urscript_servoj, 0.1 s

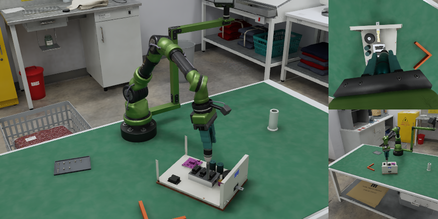R joints -19 31 -25 75 -3 82 114, 515 50 211, 15 11 -98, 58 -82 -1, 31. Camera 1417 -569 905, -79 40 -46, 47 88 -4
servoj([-0.3301, 0.5432, -0.4308, 1.3015, -0.0518, 1.4359, 1.9814])
rq_move(172)

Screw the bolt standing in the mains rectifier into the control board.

servoj([-0.3311, 0.5457, -0.4298, 1.3188, -0.0413, 1.4120, 1.9856])
rq_move(255)
